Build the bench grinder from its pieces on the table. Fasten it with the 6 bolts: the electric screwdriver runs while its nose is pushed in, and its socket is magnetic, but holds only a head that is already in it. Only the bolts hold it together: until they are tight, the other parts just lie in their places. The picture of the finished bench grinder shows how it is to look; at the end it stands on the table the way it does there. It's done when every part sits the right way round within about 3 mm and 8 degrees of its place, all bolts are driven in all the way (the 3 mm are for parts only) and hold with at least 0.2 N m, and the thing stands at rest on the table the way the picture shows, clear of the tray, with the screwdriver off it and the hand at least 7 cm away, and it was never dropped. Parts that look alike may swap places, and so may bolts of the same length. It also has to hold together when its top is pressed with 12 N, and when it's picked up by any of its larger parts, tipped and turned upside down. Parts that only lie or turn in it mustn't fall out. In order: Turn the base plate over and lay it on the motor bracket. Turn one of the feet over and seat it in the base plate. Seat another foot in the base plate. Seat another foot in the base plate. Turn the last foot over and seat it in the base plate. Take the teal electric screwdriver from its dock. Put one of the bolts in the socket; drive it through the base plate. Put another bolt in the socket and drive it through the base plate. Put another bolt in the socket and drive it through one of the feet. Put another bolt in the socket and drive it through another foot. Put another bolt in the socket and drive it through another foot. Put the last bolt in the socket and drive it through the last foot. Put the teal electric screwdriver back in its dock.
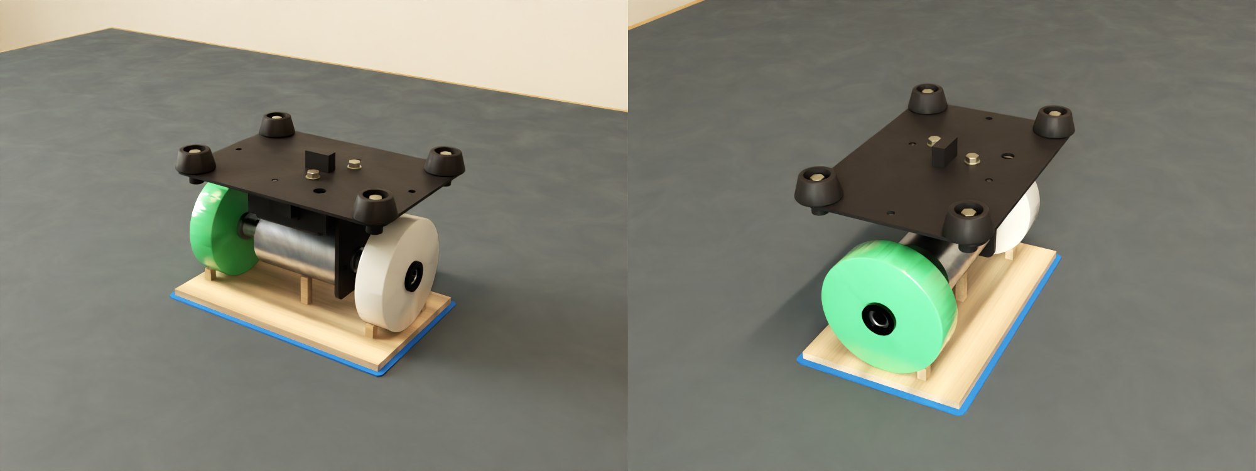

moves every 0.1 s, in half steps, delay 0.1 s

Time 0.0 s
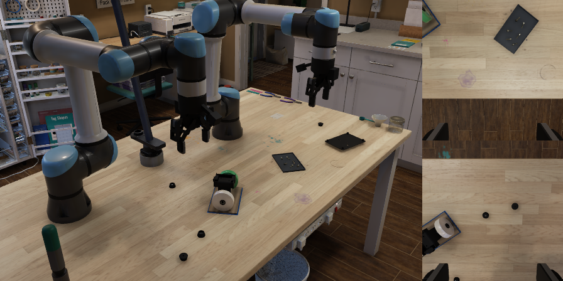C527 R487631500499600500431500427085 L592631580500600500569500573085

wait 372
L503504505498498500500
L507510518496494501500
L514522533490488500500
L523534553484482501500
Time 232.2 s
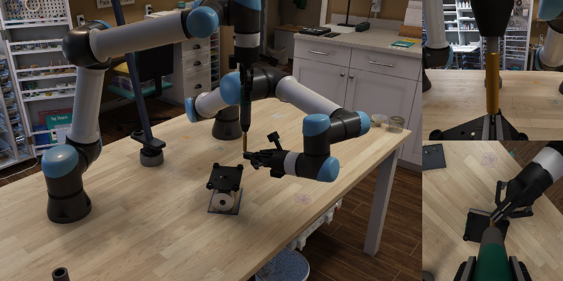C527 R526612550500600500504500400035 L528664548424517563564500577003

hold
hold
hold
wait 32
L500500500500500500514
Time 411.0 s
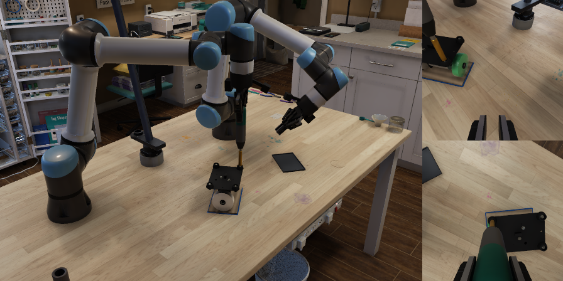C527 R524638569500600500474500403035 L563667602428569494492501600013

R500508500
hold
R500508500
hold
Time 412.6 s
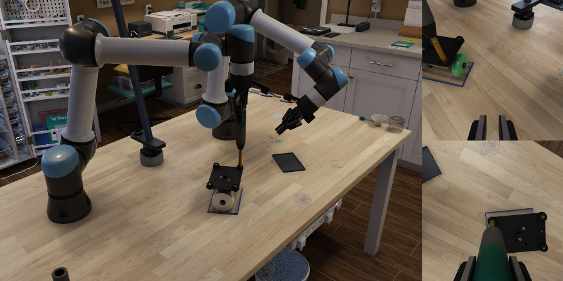C527 R524639569500600500474500403035 L563667602428569494492501600013

R500508500
hold
hold
R500508500
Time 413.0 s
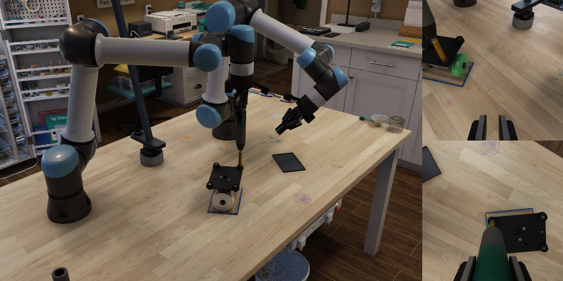C527 R524640569500600500474500403035 L563667602428569494492501600013

hold
hold
hold
R500508500
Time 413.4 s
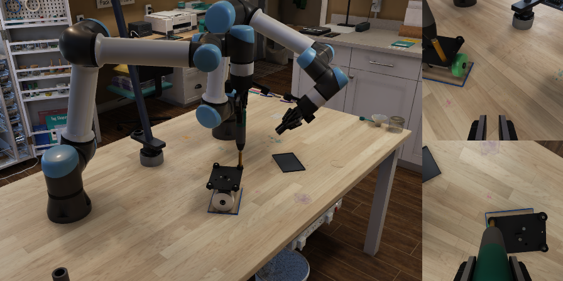C527 R524640569500600500474500403035 L563667602428569494492501600013

hold
hold
hold
hold
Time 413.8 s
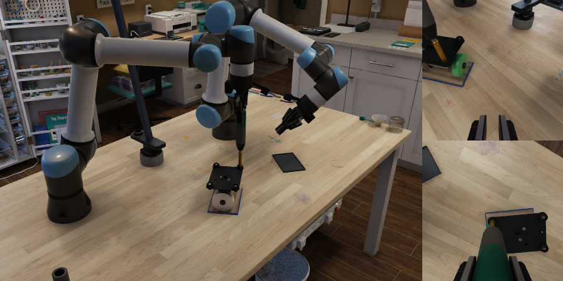C527 R524640569500600500474500403035 L563667602428569494492501600013

hold
hold
hold
hold
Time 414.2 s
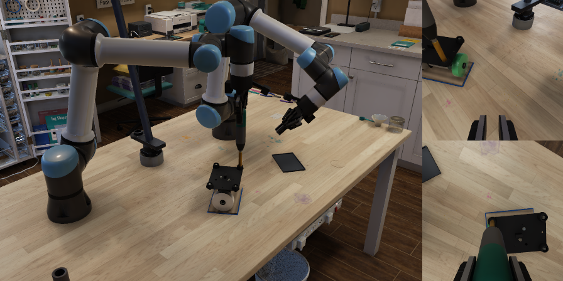C527 R524640569500600500474500403035 L563667602428569494492501600013

R500506500
hold
hold
hold
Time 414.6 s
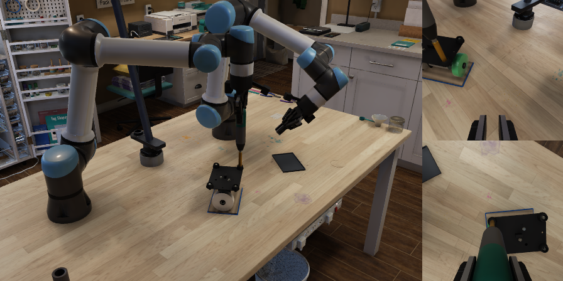C527 R524640569500600500474500403035 L563667602428569494492501600013

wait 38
R500504500
R500490500
R498474498
R486458487
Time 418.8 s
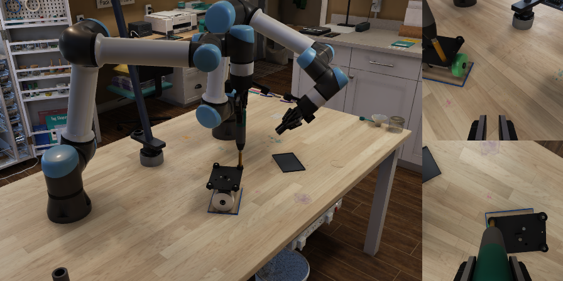C527 R524639569500600500474500403035 L563667602428569494492501600013

R470446472
R450462450
R433486431
R426498424
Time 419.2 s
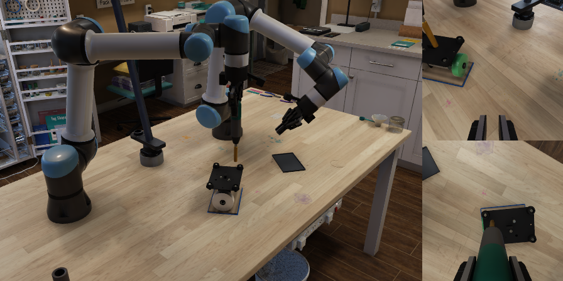C527 R517631563500600500474500403035 L563667602428569494492501600013

R425498422
R426498426
R426498426
R424498426
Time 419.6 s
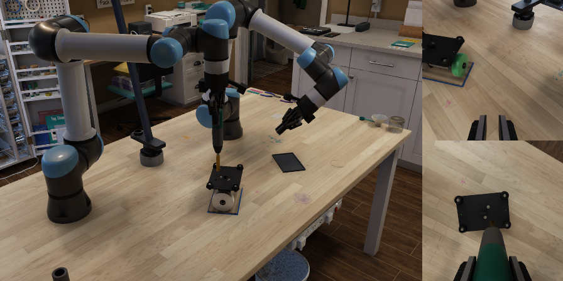C527 R501631547500600501474501403035 L563667602428569494492501600013

R422498425
R424498426
R422498425
R424498426
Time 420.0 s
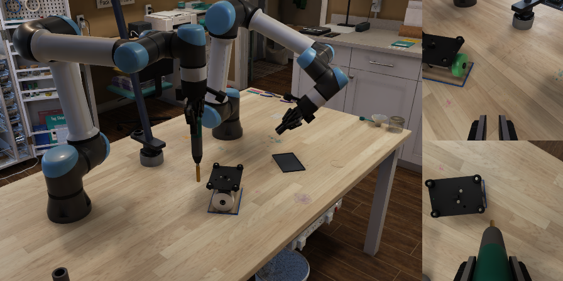C527 R485632530501600501474501403035 L563667602428569494492501600013

R422498423
R426500426
R426500426
R424500424
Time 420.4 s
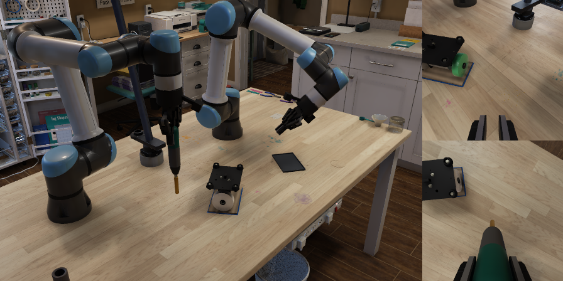C527 R468632514501600501474501403035 L563667602428569494492501600013

R426498424
R424498424
R423498421498500502500
R426498424
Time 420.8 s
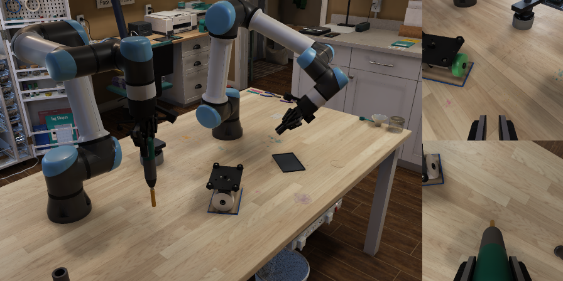C527 R452633498501600501474501403035 L563667602428569494492501600013

R426500424
R425500422
R423498421
R422498423
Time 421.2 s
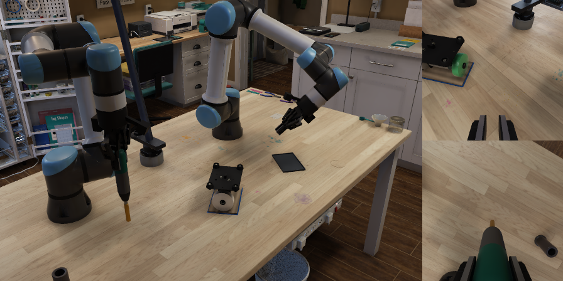C527 R436633481501600501474501403035 L563667602428569494492501600013

R422500423
R422500423
R422500423
R424498424
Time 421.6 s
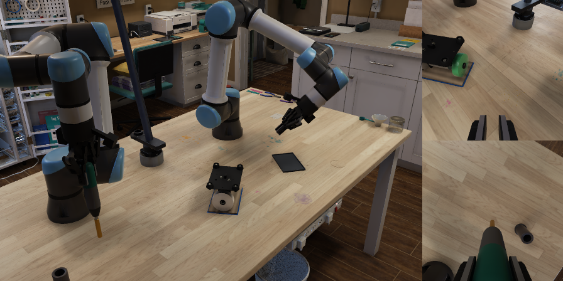C527 R419633465501600501474501403035 L563667602428569494492501600013

R428502424
R433510431
R445520446
R467526468
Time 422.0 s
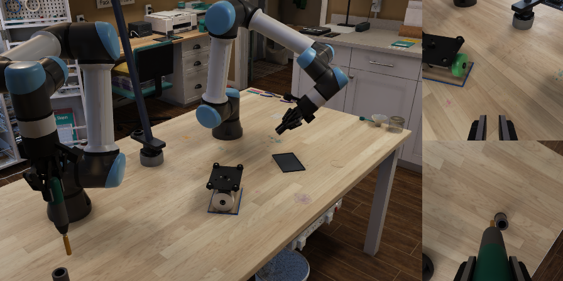C527 R404635449501600501474501403035 L563667602428569494492501600013

R490526488
R500518498498500502500
hold
hold
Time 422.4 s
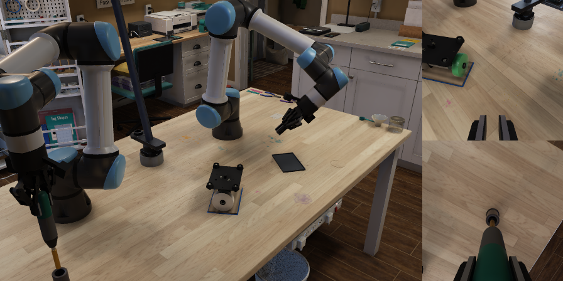C527 R399640445501600500474500403035 L563667602428569494492501600013

hold
hold
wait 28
R500504500
R500514500
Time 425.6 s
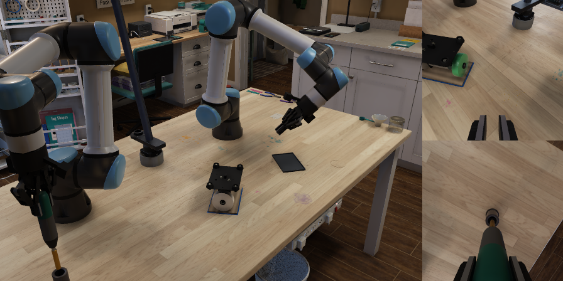C527 R400641445500600500474500403035 L563667602428569494492501600013

R500530502
R500546500
R500558500
R500566500
